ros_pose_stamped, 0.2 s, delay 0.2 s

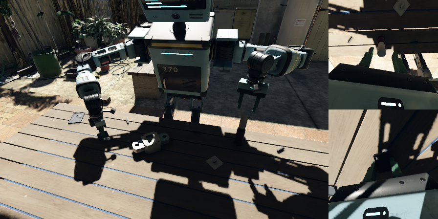R 488 -347 37, 0 0 -100, 66 75 0, 37. L 361 368 236, 2 -4 -100, -26 -96 3, 52. Base. Camera 1108 221 690, -79 -26 -55, -28 96 -4
right_pose: {position: {x: 0.4876, y: -0.3465, z: 0.0367}, orientation: {x: -0.351, y: -0.936, z: -0.002, w: 0.000}}
right_gripper: {position: 0.0367}
left_pose: {position: {x: 0.3609, y: 0.3677, z: 0.2363}, orientation: {x: 0.991, y: -0.133, z: 0.013, w: 0.016}}
left_gripper: {position: 0.0517}
base: {forward: 0.0000, left: 0.0000, turn_left: 0.000}

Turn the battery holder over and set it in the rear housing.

right_pose: {position: {x: 0.4942, y: -0.2985, z: 0.1113}, orientation: {x: -0.389, y: -0.916, z: -0.068, w: 0.067}}
right_gripper: {position: 0.0268}
left_pose: {position: {x: 0.4430, y: 0.3312, z: 0.2708}, orientation: {x: 0.941, y: -0.314, z: 0.077, w: 0.101}}
base: {forward: 0.0000, left: -0.0001, turn_left: 0.000}
